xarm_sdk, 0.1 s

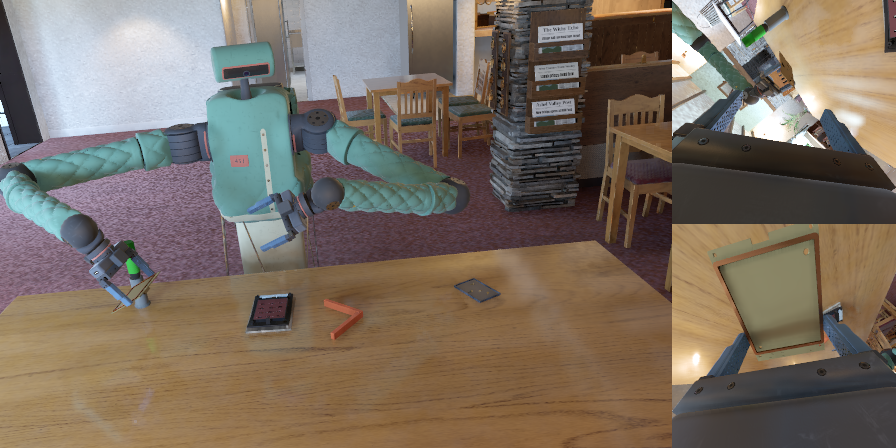R 710 -282 157, 1 55 -84, -92 34 21, 102. L 668 52 275, 0 -93 -38, 72 26 -64, 110. Base. Camera 2022 223 828, -92 2 -38, 6 100 -8
right.set_servo_cartesian([710.5, -281.9, 157.1, 165.8, 30.3, -117.5])
right.set_gripper_position(791)
left.set_servo_cartesian([668.1, 52.1, 274.9, -120.7, 42.1, 158.5])
left.set_gripper_position(847)
base.move(0.0, 0.0, 0.0)

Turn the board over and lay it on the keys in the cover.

right.set_servo_cartesian([707.3, -237.6, 191.5, 159.6, 37.9, -121.5])
right.set_gripper_position(752)
left.set_servo_cartesian([668.7, 54.5, 325.3, -101.3, 55.1, 170.7])
